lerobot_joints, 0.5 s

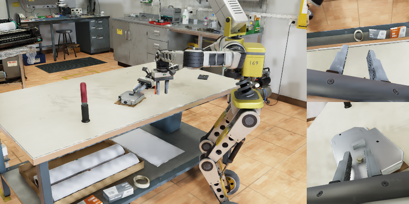R joints 53 32 -70 61 -40 29 -86, 621 -96 61, 51 78 -36, 84 -55 0, 26. L joints 101 48 -105 110 95 -82 1, 421 196 164, 1 0 -100, 86 52 1, 38. Torso joints 383. Base. Camera 241 1782 730, 13 -92 -37, -99 -15 1
{"right_j1.pos": 53.2, "right_j2.pos": 32.3, "right_j3.pos": -70.5, "right_j4.pos": 60.6, "right_j5.pos": -40.5, "right_j6.pos": 28.8, "right_j7.pos": -85.5, "right_grip.pos": 23, "left_j1.pos": 101.1, "left_j2.pos": 48.5, "left_j3.pos": -104.8, "left_j4.pos": 109.6, "left_j5.pos": 94.6, "left_j6.pos": -81.6, "left_j7.pos": 1.0, "left_grip.pos": 34, "t1.pos": 383.4, "forward.pos": 0.0, "left.pos": 0.0, "turn_left.pos": 0.0}

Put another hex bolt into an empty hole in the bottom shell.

{"right_j1.pos": 54.0, "right_j2.pos": 34.0, "right_j3.pos": -71.3, "right_j4.pos": 63.1, "right_j5.pos": -40.9, "right_j6.pos": 28.0, "right_j7.pos": -83.6, "right_grip.pos": 22, "left_j1.pos": 101.1, "left_j2.pos": 48.5, "left_j3.pos": -104.8, "left_j4.pos": 109.6, "left_j5.pos": 94.6, "left_j6.pos": -81.6, "left_j7.pos": 1.0, "left_grip.pos": 34, "t1.pos": 383.4, "forward.pos": 0.0, "left.pos": 0.0, "turn_left.pos": 0.0}
